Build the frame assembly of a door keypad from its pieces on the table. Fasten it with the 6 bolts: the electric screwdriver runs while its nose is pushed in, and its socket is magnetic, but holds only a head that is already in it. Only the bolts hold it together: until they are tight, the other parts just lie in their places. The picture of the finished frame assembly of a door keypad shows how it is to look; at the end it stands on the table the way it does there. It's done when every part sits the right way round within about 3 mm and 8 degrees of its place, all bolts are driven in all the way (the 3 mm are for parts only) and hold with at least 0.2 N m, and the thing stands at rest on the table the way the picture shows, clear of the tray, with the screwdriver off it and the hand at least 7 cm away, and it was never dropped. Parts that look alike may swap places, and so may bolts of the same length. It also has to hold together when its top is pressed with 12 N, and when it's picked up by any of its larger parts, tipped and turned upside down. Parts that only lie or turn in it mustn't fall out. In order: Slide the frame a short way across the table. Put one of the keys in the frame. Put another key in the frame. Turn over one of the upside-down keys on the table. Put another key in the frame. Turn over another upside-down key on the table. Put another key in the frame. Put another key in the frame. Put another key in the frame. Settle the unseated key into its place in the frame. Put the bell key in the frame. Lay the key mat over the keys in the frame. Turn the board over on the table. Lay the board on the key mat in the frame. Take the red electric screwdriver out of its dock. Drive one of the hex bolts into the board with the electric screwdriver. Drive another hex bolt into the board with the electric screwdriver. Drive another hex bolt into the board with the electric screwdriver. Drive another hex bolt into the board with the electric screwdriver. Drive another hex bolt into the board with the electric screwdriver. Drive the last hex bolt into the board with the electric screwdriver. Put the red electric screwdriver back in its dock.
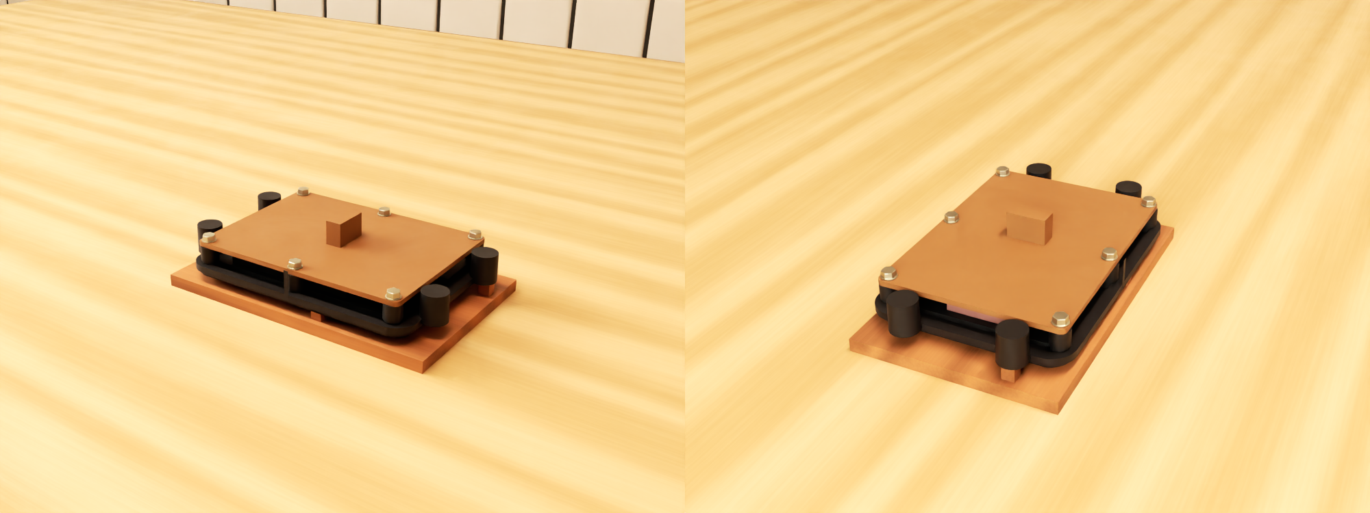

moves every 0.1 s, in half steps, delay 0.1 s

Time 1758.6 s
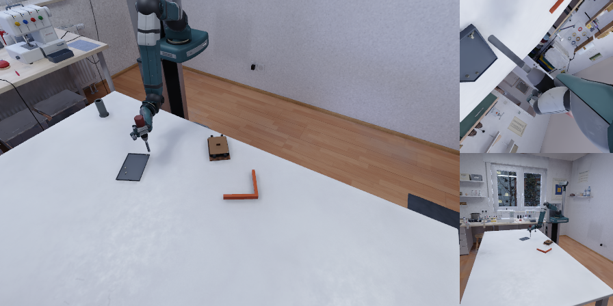C545 R407654429430501428572493431000t535565602i520540564m505540564e427569520

hold
hold
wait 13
Ri501510495m500506497
hold
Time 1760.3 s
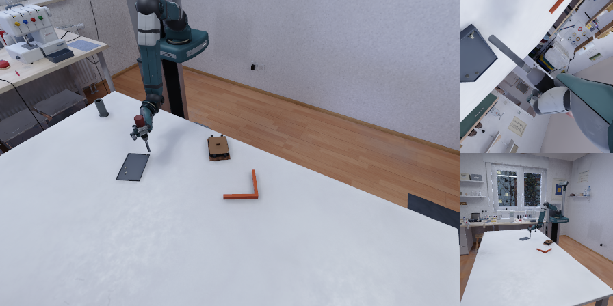C545 R407654429430501428572493431000t535565602i520540564m505540564e427569520

hold
Ri501509494
hold
Rm500505496
hold
R489502500502502499500
R475506496502504499500
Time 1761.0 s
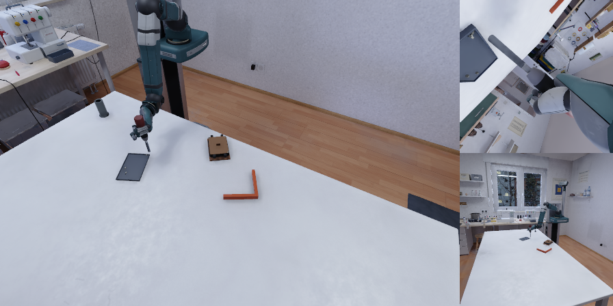C545 R407654429430501428572493431000t535565602i520540565m505540564e427569520

R468510494500506500500
R470514493m500505495
R482518496499504498500
R492520501i502509494
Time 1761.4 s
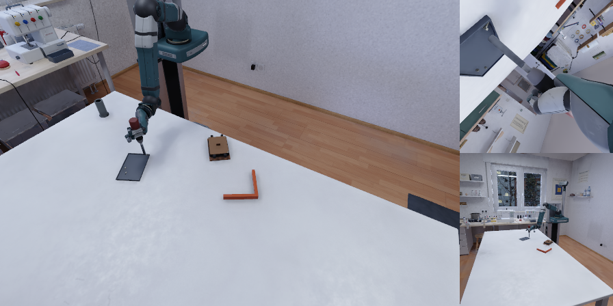C545 R401657428428501431569494428000t535565602i520540565m505540564e424572519

R498518501
R500516500502500499500
R500512500
R501514502
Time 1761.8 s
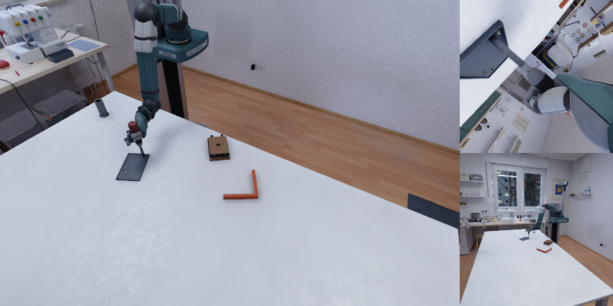C545 R400660428428501431569493428000t535565602i521540564m505540563e423576518

hold
Rm501505496
R501502502i501509494
R501492502
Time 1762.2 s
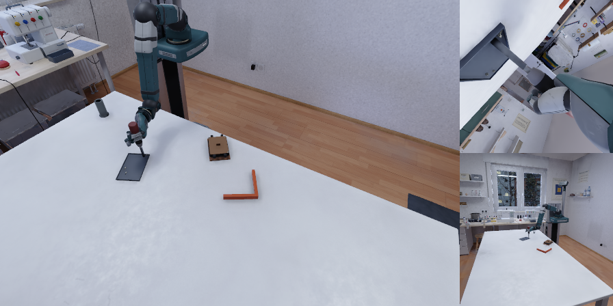C545 R400661428428502431569493428000t535565602i521540565m505540563e423576518

R498484501
R496480499501500497500
R488484496507502489500
R480500490513504483500
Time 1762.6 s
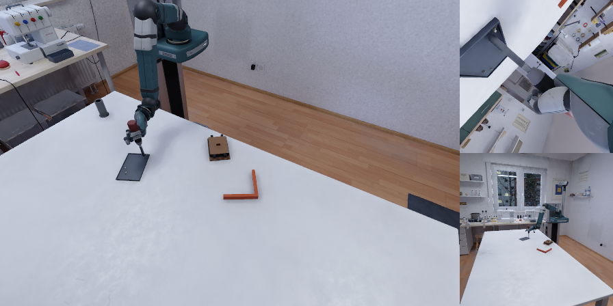C545 R400658428428503431569493428000t535565602i520540564m506540563e423573519

R472510486516506478500
R469516483518508473500
R468518486519508470500
R469520490521510469500m500506497
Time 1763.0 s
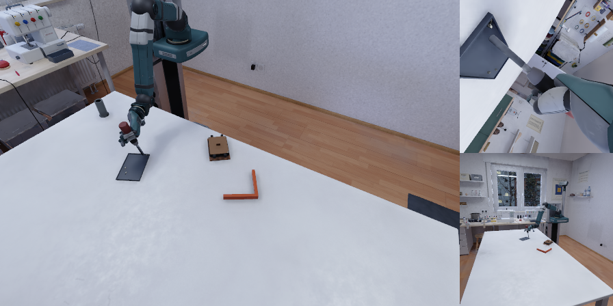C545 R394661425427522435564490424000t535565602i520540564m506540563e421570521

R471522491521510469500
R472524493519512470500
R473526497519512470500
R477528500519514470500m499505496
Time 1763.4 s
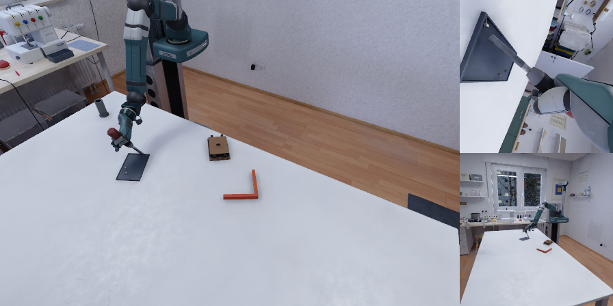C545 R387667423430546446555489418000t535565602i520540565m506540564e418569522

R477528502519514470500
R476530504520516472500
R479530507518516473500i501509494
R484528508518516473500
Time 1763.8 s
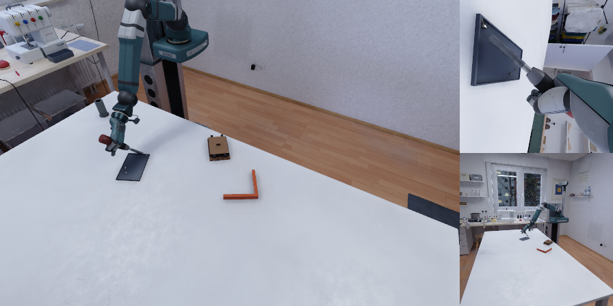C545 R381675424437567462544490411000t535565602i520540565m505540564e415571522

R488524508517516475500m501505496
R491520510512514481500
R500518506508508487500
R510518505506504492500
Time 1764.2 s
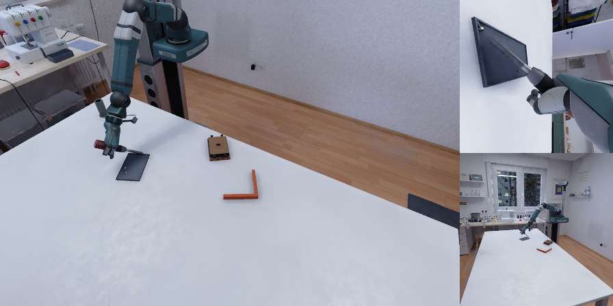C545 R378682427446581477532494405000t535565602i520540565m505540564e412573522

R512512504
R507504502
hold
hold
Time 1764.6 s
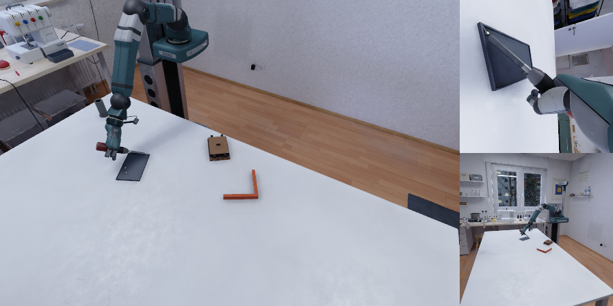C545 R379685428449583480530496405000t535565602i520540565m506540564e413574521

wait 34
Rm500505496
hold
hold
R504500499501500497500
R508500497506498498500
R509500497508498497500i502509494
R508500497
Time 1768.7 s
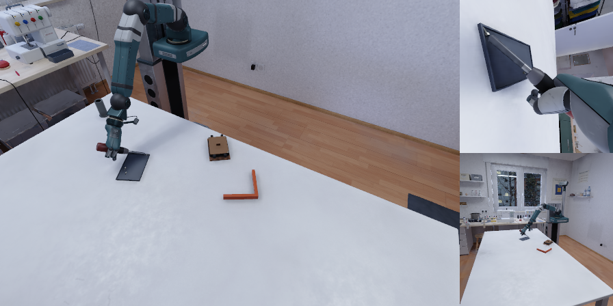C545 R380685427449584481530497405000t535565602i520540565m505540564e413575521

R506502498
R504502501
R504502501i501509494
R503502501
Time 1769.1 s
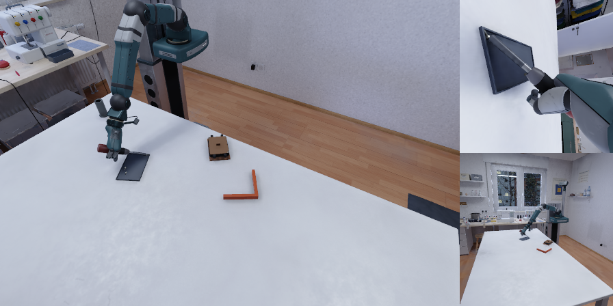C545 R381686427450585483531499405000t535565602i521540565m505540563e413575521

R503502501m500506497
R504502501
hold
Ri501509494
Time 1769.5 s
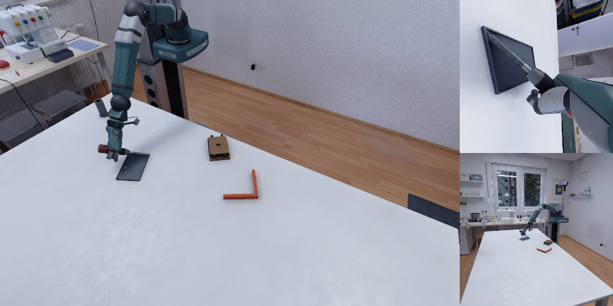C545 R381687427450585483531499405000t535565602i521540565m505540564e413576520

R505498502500498500500
hold
R503500501
hold
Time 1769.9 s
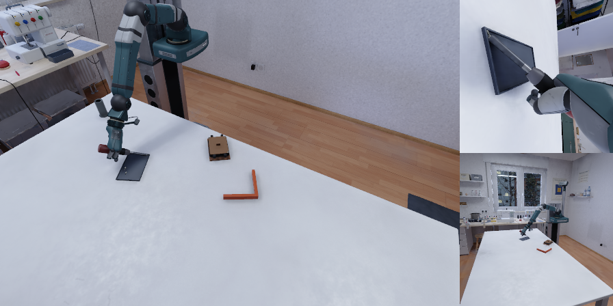C545 R381687427450585483531499405000t535565602i520540565m505540564e413576520

hold
Rm500505496
hold
hold
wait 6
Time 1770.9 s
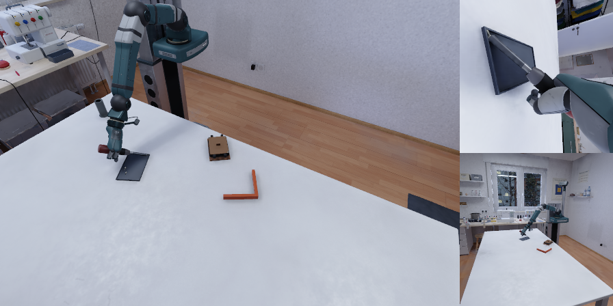C545 R381687427450585483531499405000t535565602i520540565m505540564e413576520

Ri500509493
hold
hold
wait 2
Ri502509494
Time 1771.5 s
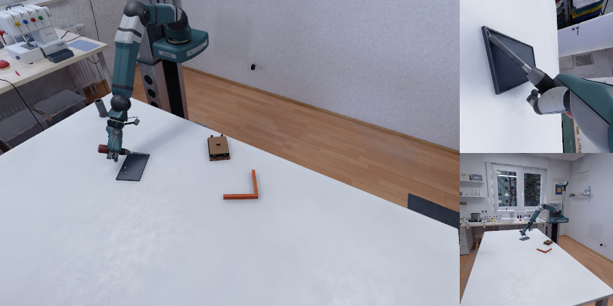C545 R381687427450585483530499405000t535565602i520540564m505540563e413576520

R506498500
hold
hold
hold
hold
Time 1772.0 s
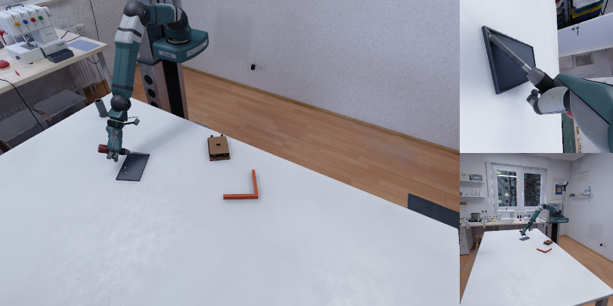C545 R381687427450585483530499405000t535565602i520540565m505540563e413576520

hold
hold
hold
hold
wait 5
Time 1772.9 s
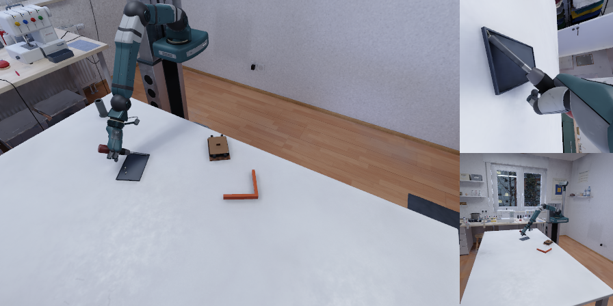C545 R381687427450585483531499405000t535565602i520540565m505540563e413576520

hold
hold
hold
hold
Rm501506497
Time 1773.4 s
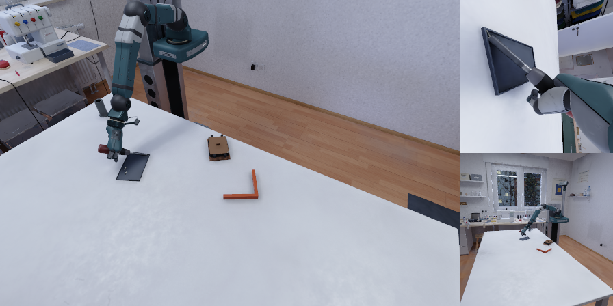C545 R381687427450585483531499405000t535565602i520540565m505540563e413576520

hold
hold
Ri501509493
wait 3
Rm500505496
hold
hold
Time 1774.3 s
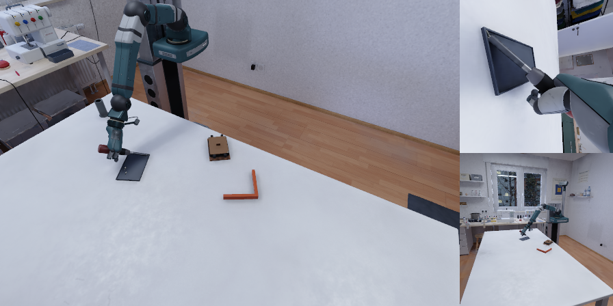C545 R381687427450585483531499405000t535565602i520540565m506540564e413576520

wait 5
Rm500506497
hold
hold
hold
hold
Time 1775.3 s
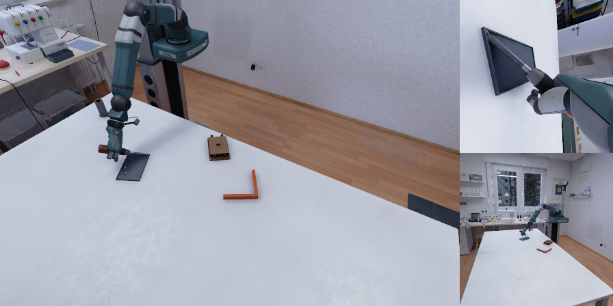C545 R381687427450585483531499405000t535565602i520540564m506540564e413576520

hold
Ri501509494
hold
Rm499506496
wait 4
Rm501505496
hold
hold
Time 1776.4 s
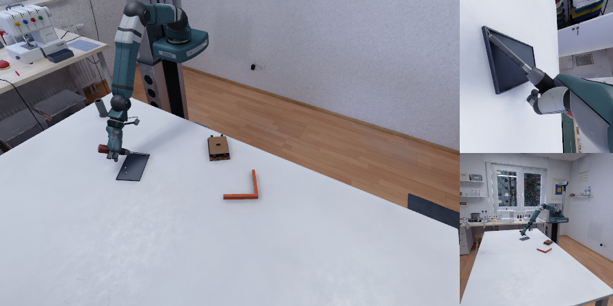C545 R381687427450585483530499405000t535565602i520540565m505540564e413576520

hold
hold
hold
hold
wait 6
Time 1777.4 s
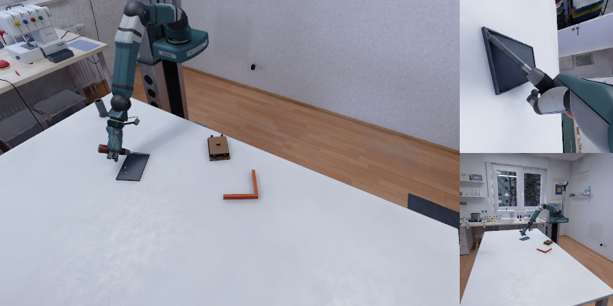C545 R381687427450585483531499405000t535565602i520540565m506540563e413576520

R504498501
R504496501m500506497
R505496502
hold
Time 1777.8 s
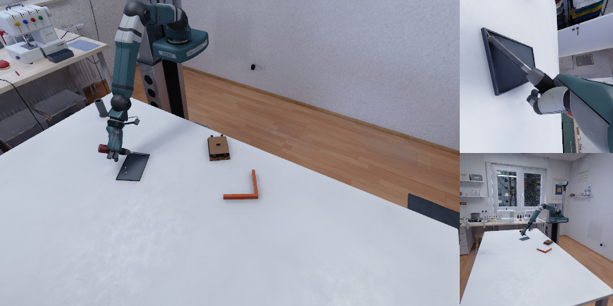C545 R381686427450585483531499405000t535565602i520540565m505540564e413576520

hold
hold
Ri501508493
hold
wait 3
